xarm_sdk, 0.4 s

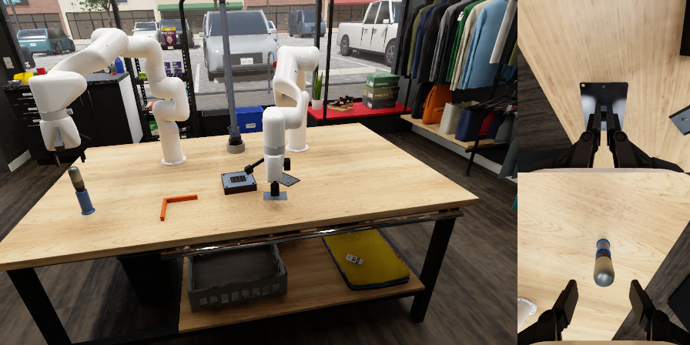R 466 -621 223, 0 -1 -100, 29 -96 1, 70. L 593 88 78, 0 0 -100, -98 19 0, 7. Camera 1522 -112 629, -88 14 -45, 17 98 -4
right.set_servo_cartesian([465.6, -621.1, 222.9, 179.5, 0.1, 16.6])
right.set_gripper_position(671)
left.set_servo_cartesian([593.0, 88.0, 77.7, -179.8, 0.1, -100.8])
left.set_gripper_position(69)

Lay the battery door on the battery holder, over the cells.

right.set_servo_cartesian([465.6, -621.3, 222.8, 179.5, 0.1, 16.6])
left.set_servo_cartesian([588.4, 85.8, 82.8, -179.9, 0.1, -100.6])
left.set_gripper_position(1)
